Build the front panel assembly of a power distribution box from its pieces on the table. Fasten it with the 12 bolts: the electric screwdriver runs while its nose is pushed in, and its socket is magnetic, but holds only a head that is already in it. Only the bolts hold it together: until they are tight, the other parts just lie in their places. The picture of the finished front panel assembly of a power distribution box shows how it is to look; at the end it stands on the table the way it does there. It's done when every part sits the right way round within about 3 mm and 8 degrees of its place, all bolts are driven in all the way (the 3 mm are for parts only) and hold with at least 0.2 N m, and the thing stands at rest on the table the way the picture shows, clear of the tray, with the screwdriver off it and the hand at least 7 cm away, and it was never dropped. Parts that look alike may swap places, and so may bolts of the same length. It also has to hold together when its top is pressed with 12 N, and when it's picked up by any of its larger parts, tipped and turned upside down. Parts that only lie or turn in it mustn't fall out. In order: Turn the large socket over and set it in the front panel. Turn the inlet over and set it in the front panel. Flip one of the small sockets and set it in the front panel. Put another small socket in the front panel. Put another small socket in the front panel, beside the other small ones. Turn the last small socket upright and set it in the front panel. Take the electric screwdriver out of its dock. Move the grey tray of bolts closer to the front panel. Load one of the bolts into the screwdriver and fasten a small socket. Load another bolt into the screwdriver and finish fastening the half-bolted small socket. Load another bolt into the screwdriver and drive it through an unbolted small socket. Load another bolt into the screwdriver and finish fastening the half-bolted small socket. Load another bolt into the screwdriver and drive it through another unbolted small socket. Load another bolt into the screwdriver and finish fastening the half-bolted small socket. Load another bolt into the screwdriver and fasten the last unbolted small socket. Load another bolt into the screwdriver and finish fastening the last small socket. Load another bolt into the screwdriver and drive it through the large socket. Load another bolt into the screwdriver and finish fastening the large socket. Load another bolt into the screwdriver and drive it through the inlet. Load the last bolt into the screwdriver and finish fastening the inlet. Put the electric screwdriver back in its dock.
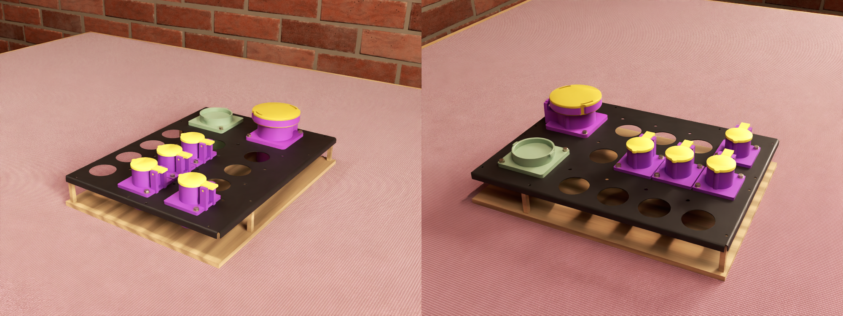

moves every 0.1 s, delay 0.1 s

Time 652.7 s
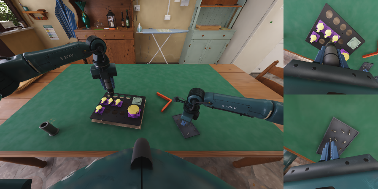C544 R558630323505600497557500582006e614557282 L452587353500600500597500526035e396537303 E500544

hold
hold
hold
hold
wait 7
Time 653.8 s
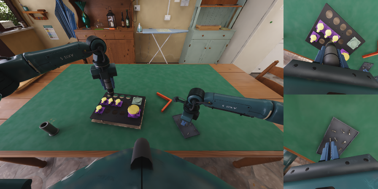C544 R558630323505600497557500582006e614557282 L452587353500600500597500526035e396537303 E500544

hold
hold
hold
hold
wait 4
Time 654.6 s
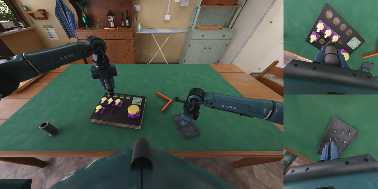C544 R558630323505600497557500582006e614557282 L452587353500600500597500526035e396537303 E500544

hold
hold
hold
hold
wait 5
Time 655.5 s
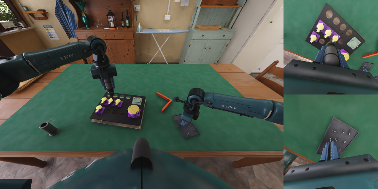C544 R558630323505600497557500582006e614557282 L452587353500600500597500526035e396537303 E500544

hold
hold
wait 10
R500501500500501500500
R499501500500502500500
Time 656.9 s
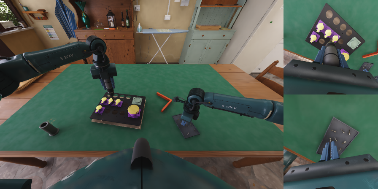C544 R558630323505600497558500582006e614557282 L452587353500600500597500526035e396537303 E500544

R499501499500502500500
R500501499500502500500
R500502500500503500500
R500502500500503500500
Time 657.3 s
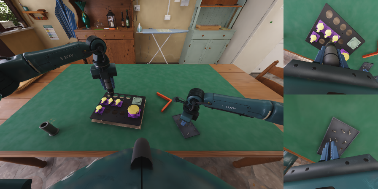C544 R558630323504600496560500580006e614557282 L452587353500600500597500526035e396537303 E500544

R500502500500502500500
R500501500500502500500
R500501500
R500500500500501500500
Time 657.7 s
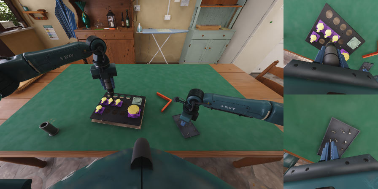C544 R558631323504600496563500578006e614557282 L452587353500600500597500526035e396537303 E500544

hold
hold
hold
hold
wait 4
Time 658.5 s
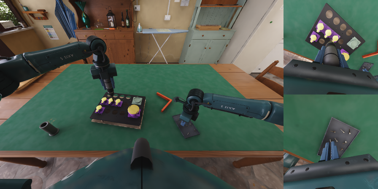C544 R558631323504600496563500578006e614557282 L452587353500600500597500526035e396537303 E500544

hold
hold
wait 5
R500501500
R500504500
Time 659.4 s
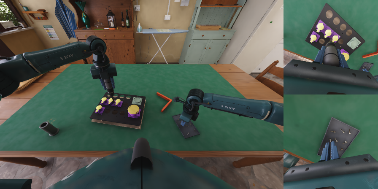C544 R558631323504600496563500578006e614557282 L452587353500600500597500526035e396537303 E500544

R500505500
R501504500
R500503500
R500504499
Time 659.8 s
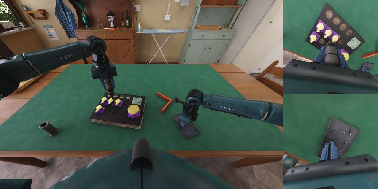C544 R558633323504600496563500578006e613558282 L452587353500600500597500526035e396537303 E500544

R500504499
R500503500
R500502501
R500502500
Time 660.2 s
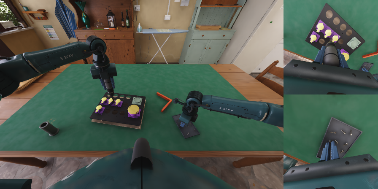C544 R558634323504600496563500578006e613559282 L452587353500600500597500526035e396537303 E500544

R500502500
hold
R500500500
hold
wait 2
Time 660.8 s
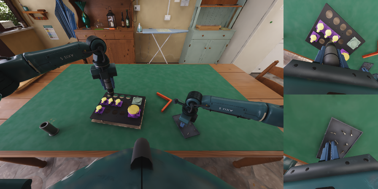C544 R558635323504600496563500578006e613559282 L452587353500600500597500526035e396537303 E500544

hold
hold
R500500500500500500494
hold
hold
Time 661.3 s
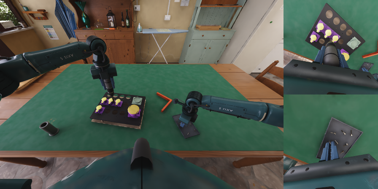C544 R558635323504600496563500578002e613559282 L452587353500600500597500526035e396537303 E500544

hold
hold
hold
hold
hold
